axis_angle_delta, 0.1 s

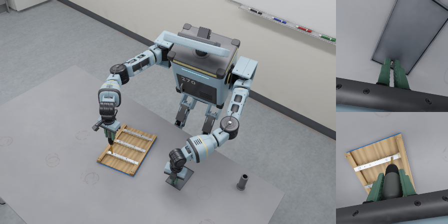R 655 -247 936, 0 1 -100, 0 -100 -1, 31. L 634 142 782, 0 0 -100, -12 99 0, 9. Base. Camera 1515 462 2212, -65 -29 -70, -47 88 7

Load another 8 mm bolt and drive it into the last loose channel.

right position: 0.0 0.0 -0.3; gripper: 0.0
left position: 0.0 0.0 -0.2; gripper: 1.0
base: 0.0 0.0 0.0
